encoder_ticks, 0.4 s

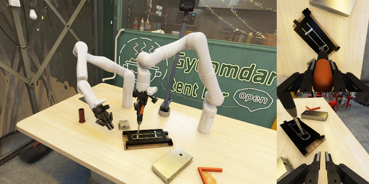R joints -53 63 -56 112 -10 28 105, 492 -216 863, 13 79 -60, 99 -17 0, 12. L joints 57 33 16 77 -9 71 -125, 414 -54 989, 0 0 -100, 100 -8 0, 35. Camera 1173 251 1484, -83 -36 -42, -43 90 8
1439,2764,1408,3327,1931,2368,3245,12,2692,2421,2234,2925,1942,2861,624,35

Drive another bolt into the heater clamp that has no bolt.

1439,2764,1408,3327,1931,2368,3245,12,2692,2420,2234,2926,1942,2860,624,25
